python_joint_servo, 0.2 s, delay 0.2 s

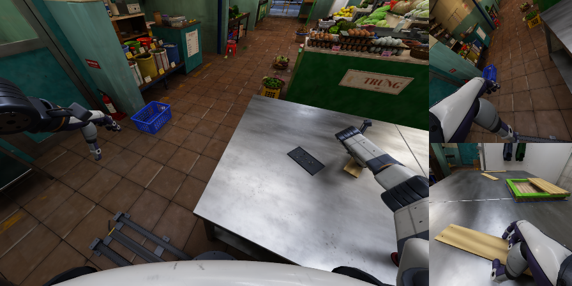R joints 51 52 -56 46 23 -82 150, 548 -721 11, 36 -42 -83, -76 -65 0, 32, tips 16 15 111, 15 79 111, 6 45 63, -10 43 56, -22 42 51. L joints 74 87 -56 134 75 -78 48, 429 330 266, 0 0 -100, -100 0 0, 96, tips 15 12 123, 21 -106 124, 4 -106 125, -13 -107 122, -28 -104 102. Torso joints 641. Base. Head 0 48. Camera 129 0 591, 67 0 -74, 0 -100 0
right.servo_j([0.890, 0.909, -0.970, 0.799, 0.402, -1.431, 2.626])
right.gripper.move(0.032)
right.move_thumb(0.016, 0.015, 0.111)
right.move_index(0.015, 0.079, 0.111)
right.move_middle(0.006, 0.045, 0.063)
right.move_ring(-0.010, 0.043, 0.056)
right.move_little(-0.022, 0.042, 0.051)
left.servo_j([1.288, 1.522, -0.970, 2.347, 1.310, -1.368, 0.839])
left.gripper.move(0.096)
left.move_thumb(0.015, 0.012, 0.123)
left.move_index(0.021, -0.106, 0.124)
left.move_middle(0.004, -0.106, 0.125)
left.move_ring(-0.013, -0.107, 0.122)
left.move_little(-0.028, -0.104, 0.102)
torso.move(0.641)
base.move(0.000, 0.000, 0.000)
head.move(0.001, 0.837)

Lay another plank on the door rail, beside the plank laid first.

right.servo_j([0.882, 0.949, -0.962, 0.890, 0.382, -1.470, 2.665])
right.gripper.move(0.017)
right.move_thumb(0.016, 0.027, 0.108)
right.move_index(0.017, 0.068, 0.108)
right.move_little(-0.021, 0.042, 0.052)
left.servo_j([1.288, 1.523, -0.970, 2.347, 1.310, -1.368, 0.838])
